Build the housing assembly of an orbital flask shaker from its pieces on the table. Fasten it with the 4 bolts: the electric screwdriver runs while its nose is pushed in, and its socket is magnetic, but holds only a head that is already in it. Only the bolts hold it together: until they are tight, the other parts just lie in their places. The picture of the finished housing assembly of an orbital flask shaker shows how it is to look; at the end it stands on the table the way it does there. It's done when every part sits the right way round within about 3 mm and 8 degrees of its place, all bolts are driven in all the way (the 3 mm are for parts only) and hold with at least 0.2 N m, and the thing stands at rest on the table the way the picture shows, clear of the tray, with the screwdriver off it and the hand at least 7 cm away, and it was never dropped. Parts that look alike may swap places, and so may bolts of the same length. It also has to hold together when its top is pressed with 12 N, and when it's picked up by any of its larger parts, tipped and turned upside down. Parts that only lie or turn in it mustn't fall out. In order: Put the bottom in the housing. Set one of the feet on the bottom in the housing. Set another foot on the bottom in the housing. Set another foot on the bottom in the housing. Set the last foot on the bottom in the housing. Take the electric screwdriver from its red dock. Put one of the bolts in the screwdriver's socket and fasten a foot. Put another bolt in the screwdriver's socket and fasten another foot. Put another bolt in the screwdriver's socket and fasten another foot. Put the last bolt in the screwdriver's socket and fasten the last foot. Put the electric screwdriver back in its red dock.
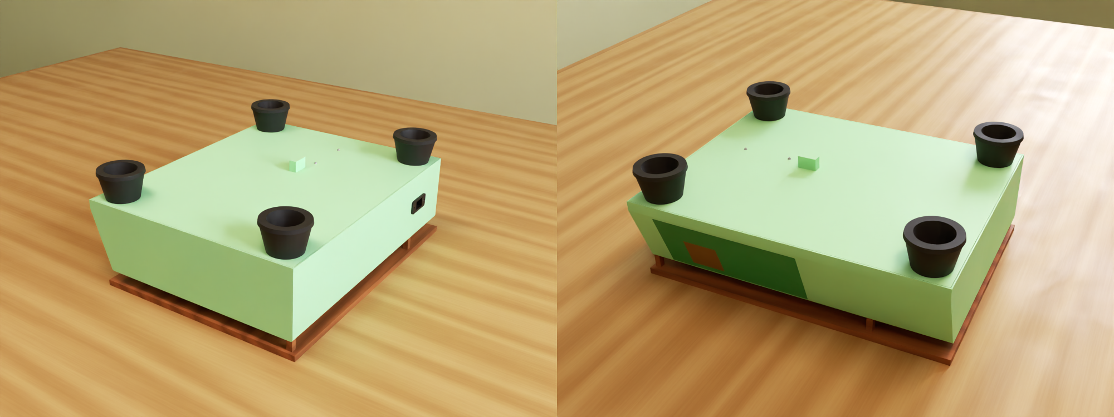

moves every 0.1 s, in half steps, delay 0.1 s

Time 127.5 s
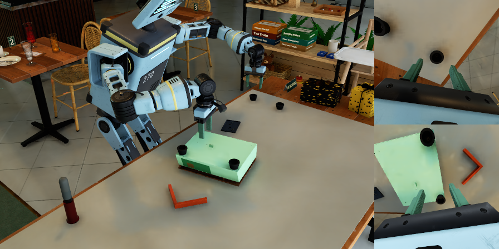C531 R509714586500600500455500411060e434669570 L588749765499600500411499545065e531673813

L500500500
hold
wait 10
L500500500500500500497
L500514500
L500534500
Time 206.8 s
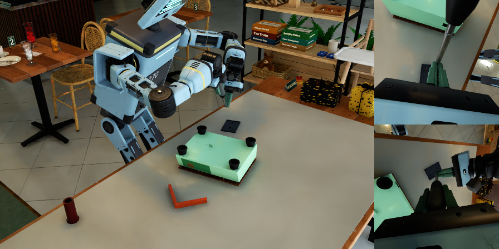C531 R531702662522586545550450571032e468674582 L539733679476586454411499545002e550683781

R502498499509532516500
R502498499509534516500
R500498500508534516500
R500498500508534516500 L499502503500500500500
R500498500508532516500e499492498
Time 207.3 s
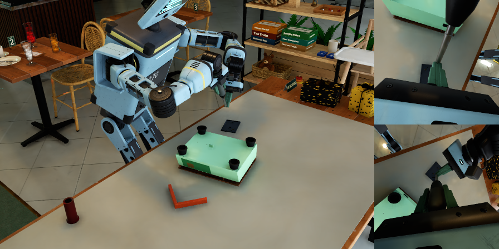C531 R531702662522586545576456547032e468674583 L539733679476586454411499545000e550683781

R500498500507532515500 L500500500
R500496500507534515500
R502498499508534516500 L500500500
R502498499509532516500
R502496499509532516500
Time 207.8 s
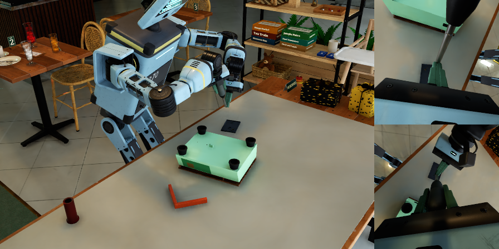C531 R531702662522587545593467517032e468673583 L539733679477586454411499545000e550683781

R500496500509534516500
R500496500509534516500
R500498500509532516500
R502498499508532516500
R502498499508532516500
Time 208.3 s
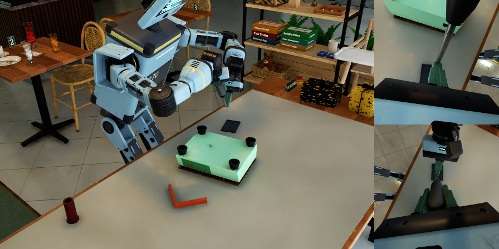C531 R531702662523586545597482485032e468673582 L539733679476586454411499545000e550683781

R502498499509532516500
R499498498509534516500
R500498500509534516500
R500498500507532515500e497492499
R499500498508532516500
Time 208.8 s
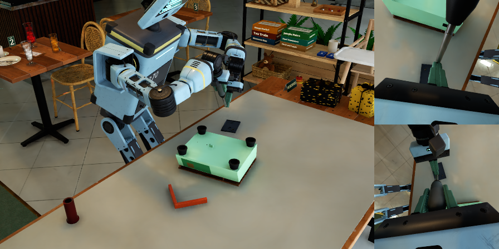C531 R531702662522587545589500455032e468673582 L539733679476586454411499545000e550683781

R501500497509532516500
R499502498509534516500
R499498498504524511500
hold
hold
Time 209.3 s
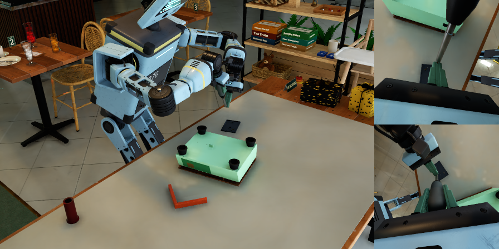C531 R531702662523587545573515434032e468672582 L539733679476586454411499545000e550682781

hold
hold
hold
hold
hold
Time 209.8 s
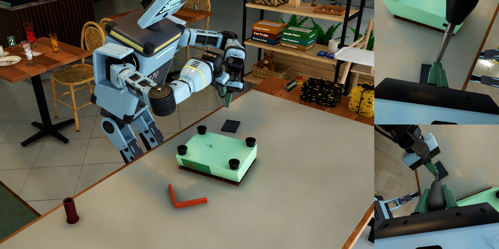C531 R531702662522587545574515434032e468672582 L539733679476586454411499545000e550682781

hold
hold
hold
hold
hold
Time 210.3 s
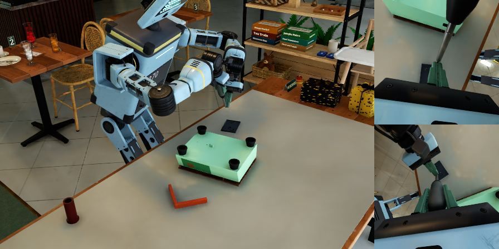C531 R531702662522587544574515434032e468672582 L539734679477586454411499545000e550682781

hold
hold
hold
hold
R501502502 L500500500500500500515
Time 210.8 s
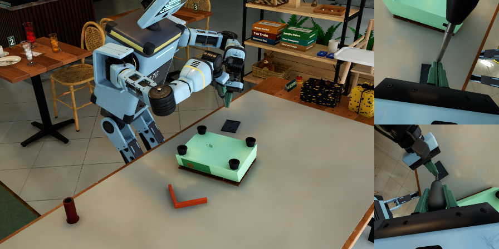C531 R531702662522587545574515434032e468672582 L539734679477586454411499545000e550682781

R501500502
hold
R500496500502500499500
hold
hold
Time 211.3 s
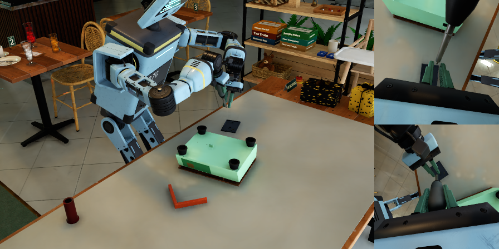C531 R531702662523587545574515434032e468672582 L539733679476586454411499545015e550682781

hold
hold
hold
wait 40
R499492496
R498478486
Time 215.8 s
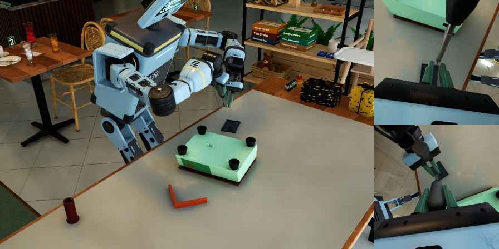C531 R531702662523587545574515434032e468672582 L539734679476586454411499545015e550682781

R503470470496496501500
R522474444486488502500
R541482426478482505500 L501494504
R552490414475478506500 L508480510500498500500
R555496410474476504500 L514476518504488499494
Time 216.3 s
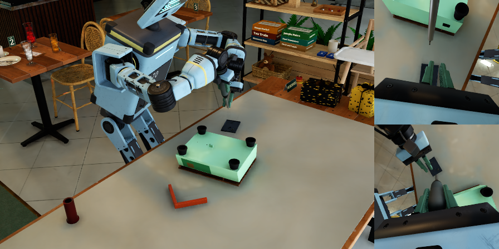C531 R537696648516592536580510440032e470665584 L540733680477586454411499545015e550682782

R557496410472474505500 L516490524514470498500
R557498412470474506500 L514508525522456497500
R559498416472474505500 L513520521526450496500
R559498417472474505500 L510526518526448496500e509490476
R555500419472476505500 L509528516527446498500
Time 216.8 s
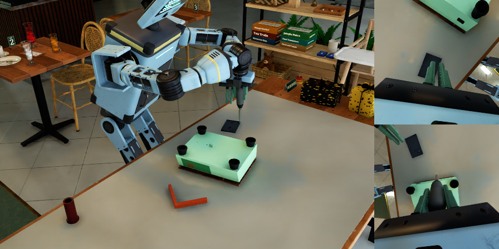C531 R551696626505599517591503458032e478659591 L543732685491592463401497516009e551679783

R543508431478480503500 L510528518526446502500
R525520456485488501500 L508528516527448504500
R512524479 L503528516525448506500
R504514492 L499530517524446509500
R502502499498500501500 L500530519523446511500
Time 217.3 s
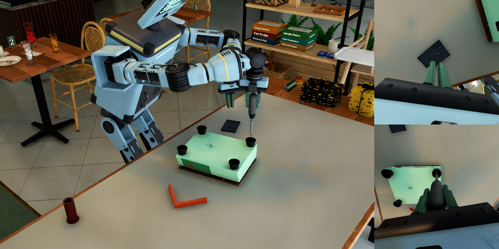C531 R560699611500600501596500472032e484656600 L545740690503599486406498465009e553679774

L501530521522446516500e502508474
L502528520520448517500
L501526516518448517500
L499526517517448520500
L499526515516448522500
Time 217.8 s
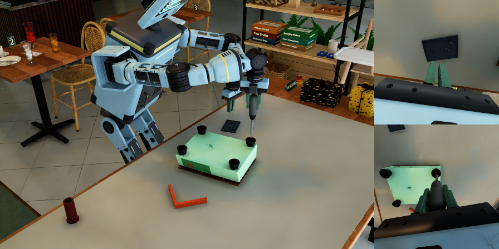C531 R561700611500600500596500472032e485656601 L546748695491599505436498423009e553683768

L500528513514448523500
L499532511509450522500
L501534510508460516500
L501536508506476511500
L499532504501490504500
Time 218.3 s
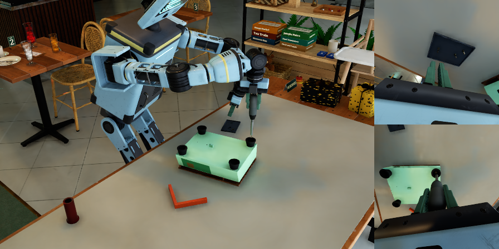C531 R561700611500600500596500472032e485656601 L546756698468595507477500403009e551689769

L501518502
L500504500500500500500
hold
hold
hold
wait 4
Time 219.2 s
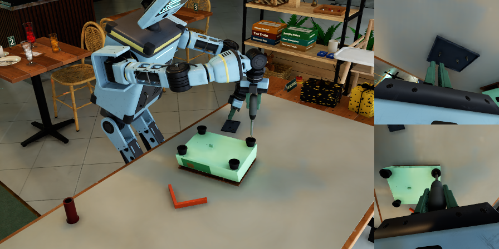C531 R561700611500600500596500472032e485656601 L546761699466594507481500402009e550692769

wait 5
R498502501
R498514501
R499524503
R497526503
R497520503
R499514503
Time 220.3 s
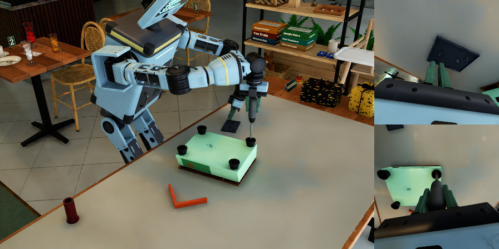C531 R560704611500600500596500472032e484659600 L546761699466594507481500402009e550692769

R500510500
R502508499
R500506500
hold
R500500500
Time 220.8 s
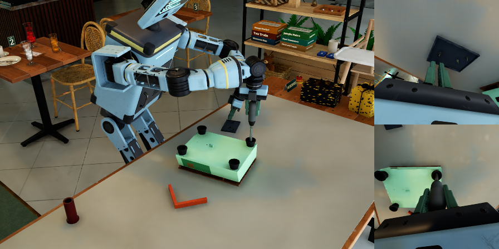C531 R560708612500600500596500472032e484661600 L546761699466594507481500402009e550692769

hold
hold
hold
hold
hold
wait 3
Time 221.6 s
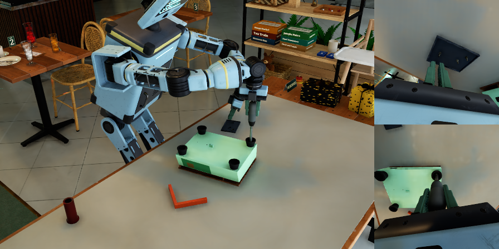C531 R560708612500600500596500472032e484661600 L546761699466594507481500402009e550692769

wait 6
R497502499
R497508499
R499510498
R500512500
hold
hold
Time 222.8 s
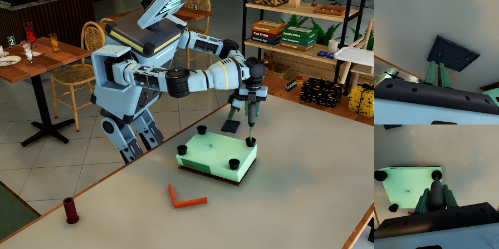C531 R560709612500600500596500472032e484661599 L546761699466594507481500402009e550691769

hold
R500510500
hold
hold
hold
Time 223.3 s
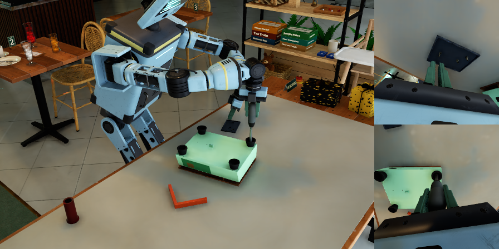C531 R560710612500600500596500472032e484662599 L546761699466594507481500402009e550692769

R500502500
R498506501
R500508500
hold
R500508500
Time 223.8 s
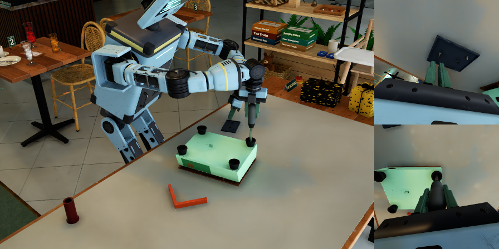C531 R560711612500600500596500472032e484662599 L546760699466594507481500402009e550691769

hold
hold
hold
hold
hold
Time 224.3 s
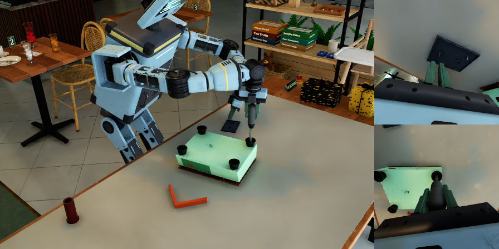C531 R560711612500600500596500472032e484662599 L546761699466594507481500402009e550692769

hold
hold
hold
hold
hold
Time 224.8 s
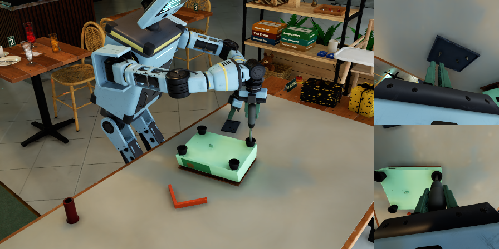C531 R560711612500600500596500472032e484662599 L546761699466594507481500402009e550692769

hold
hold
hold
R502508499
hold
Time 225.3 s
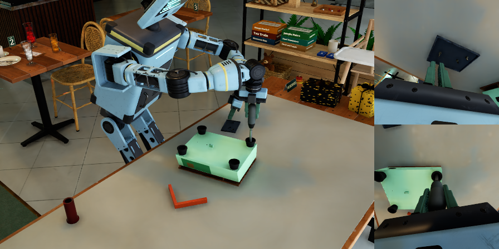C531 R560711612500600500596500472032e484662599 L546761699466594507481500402009e550692769

R502510499
hold
hold
R500508500
R496510501
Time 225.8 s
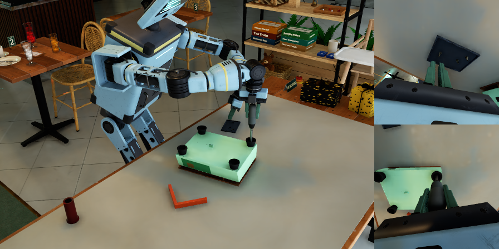C531 R561711612501600500596499472032e484663599 L546761699466594507481500402009e550692769

R496510501
hold
R497508499
R501510497
hold
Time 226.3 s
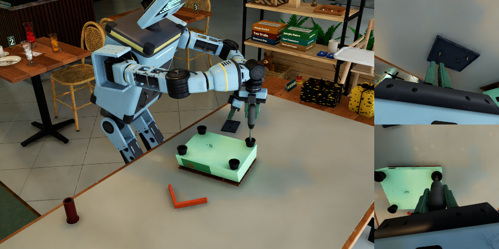C531 R560711612500600500596500472032e484663599 L546761699466594507481500402009e550692769

R504510499
hold
R501508502
hold
hold
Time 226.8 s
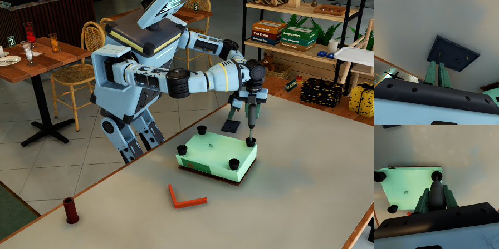C531 R560711612500600500596500472032e484663599 L546761699466594507481500402009e550692769

R498510501
hold
hold
hold
hold
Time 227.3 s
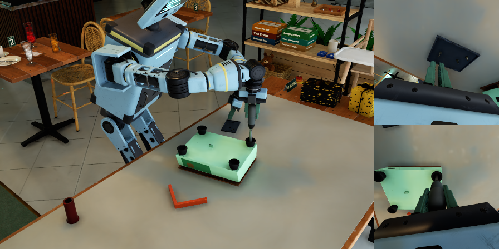C531 R560711612500600500596500472032e484663599 L546760699466594507481500402009e550692769

hold
hold
hold
hold
hold
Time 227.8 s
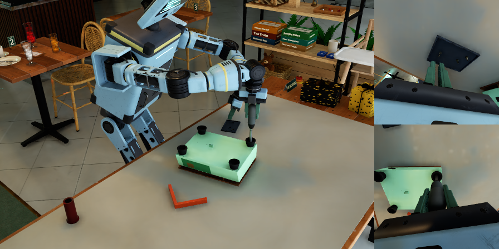C531 R560711612500600500596500472032e484663599 L546760699466594507481500402009e550692769

hold
hold
hold
hold
R502510499
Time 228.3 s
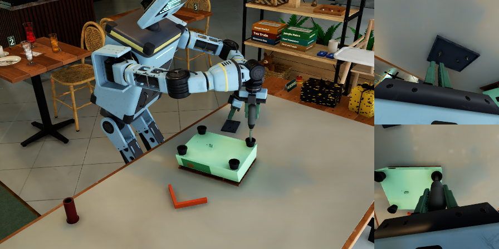C531 R560711612500600500596500472032e484663599 L546760699466594507481500402009e550692769

R502510499
R503510501
R501510502
R498508501
R497508499
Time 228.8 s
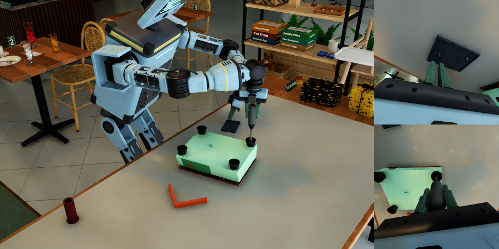C531 R560711612500600500596500472032e484663599 L546760699466594507481500402009e550692769

R499510496
R499510496
R501510496
hold
R502508499
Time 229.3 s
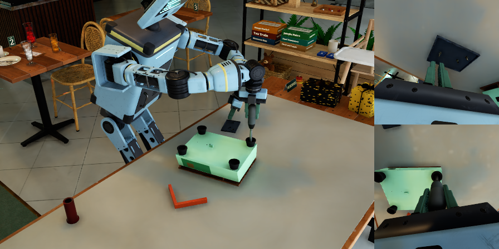C531 R560712612501600501596500472032e484663599 L546760699466594507481500402009e550691769

R502508499
R502510499
R500510500
hold
R499508498
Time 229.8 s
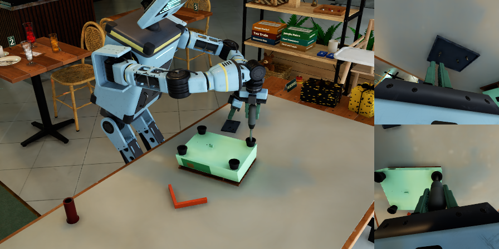C531 R560712612500600500596500472032e484663599 L546760699466594507481500402009e550691769

hold
hold
hold
hold
hold
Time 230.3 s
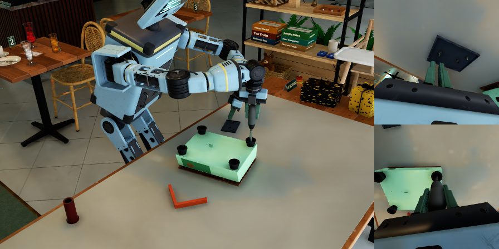C531 R560712612500600500596500472032e484663599 L546760699466594507481500402009e550692769

R499508498
hold
hold
hold
hold
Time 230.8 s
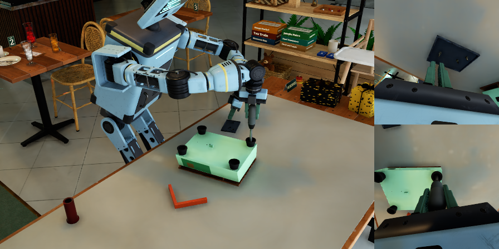C531 R560712612500600500596500472032e484663599 L546760699466594507481500402009e550691769

hold
hold
R499508498
hold
R499510498
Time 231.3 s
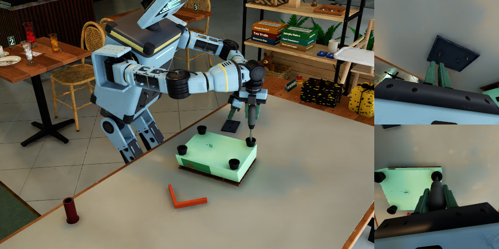C531 R560712612500600500596500472032e484663599 L546760699466594507481500402009e550691769

hold
hold
R497508499
hold
R497510497
